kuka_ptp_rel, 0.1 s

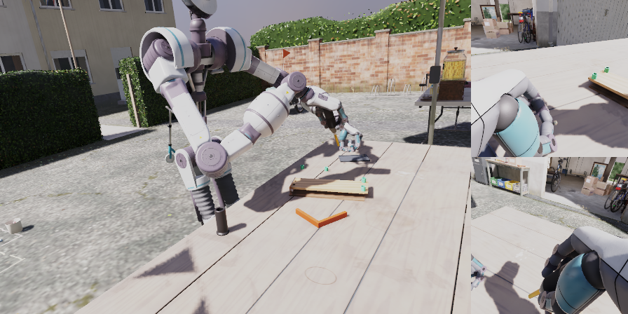R joints 41 12 -50 117 19 -84 59, 554 183 1037, -3 39 -92, 98 18 5, 24, tips 22 36 153, 33 79 153, 8 83 153. L joints 7 69 -28 96 112 -25 -18, 541 418 837, 1 -54 -84, -99 12 -9, 0, tips 24 -50 132, 28 -66 135, 9 -55 81. Torso joints 569. Base. Camera 1056 -1065 1352, -61 73 -31, 78 61 -11

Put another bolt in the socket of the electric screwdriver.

R: GRIP(9.4)
L: PTP_REL {A1 0.27, A2 -1.19, A3 -0.07, A4 0.31, A5 0.83, A6 0.21, A7 1.93}
